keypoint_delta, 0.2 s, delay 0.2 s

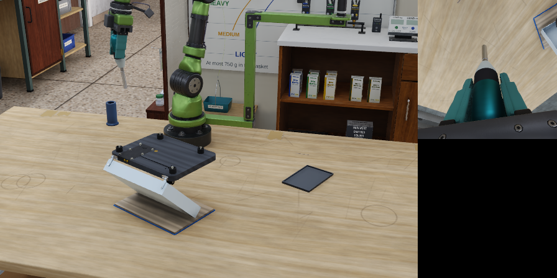R -288 474 1757, -15 99 -8, 46 0 -89, 39. Camera 840, 0 40 92, 100 1 0

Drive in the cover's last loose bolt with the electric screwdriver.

R528501411500500466513498500
